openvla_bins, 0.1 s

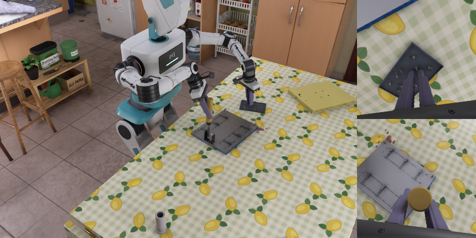R 156 -24 1637, 41 78 47, -26 59 -76, 31. L 422 -98 1969, 17 72 67, -49 -52 70, 9. Base. Camera 1153, -2 -79 -61

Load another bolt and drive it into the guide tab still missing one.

128 128 128 128 128 128 1 128 128 128 128 128 128 19 128 128 128
